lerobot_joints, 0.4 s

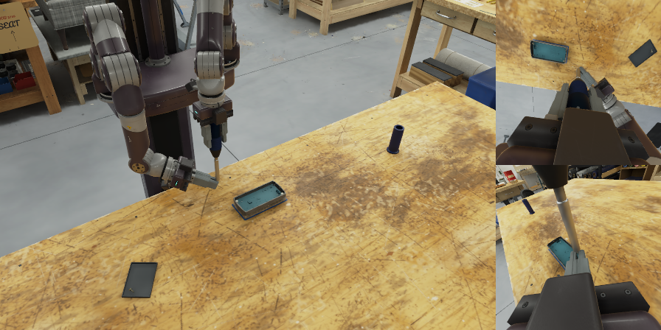R joints 8 28 77 78 -62 -70 -3, 420 -52 913, 53 76 -38, 82 -58 -1, 3. L joints -32 29 9 91 0 51 32, 430 -41 1080, 1 0 -100, 0 -100 0, 37. Torso joints 782. Base. Camera 1256 -453 1767, -65 41 -65, 53 85 0
{"right_j1.pos": 7.6, "right_j2.pos": 28.4, "right_j3.pos": 77.0, "right_j4.pos": 77.5, "right_j5.pos": -61.6, "right_j6.pos": -69.7, "right_j7.pos": -2.6, "right_grip.pos": 3, "left_j1.pos": -32.1, "left_j2.pos": 28.7, "left_j3.pos": 9.2, "left_j4.pos": 91.2, "left_j5.pos": -0.5, "left_j6.pos": 50.7, "left_j7.pos": 32.4, "left_grip.pos": 39, "t1.pos": 782.3, "forward.pos": 0.0, "left.pos": 0.0, "turn_left.pos": 0.0}

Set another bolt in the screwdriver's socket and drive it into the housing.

{"right_j1.pos": 7.8, "right_j2.pos": 27.3, "right_j3.pos": 76.9, "right_j4.pos": 78.4, "right_j5.pos": -61.9, "right_j6.pos": -70.1, "right_j7.pos": -2.5, "right_grip.pos": 0, "left_j1.pos": -32.0, "left_j2.pos": 28.7, "left_j3.pos": 9.3, "left_j4.pos": 91.3, "left_j5.pos": -0.2, "left_j6.pos": 50.5, "left_j7.pos": 32.1, "left_grip.pos": 29, "t1.pos": 782.4, "forward.pos": -0.1, "left.pos": -0.1, "turn_left.pos": 0.0}
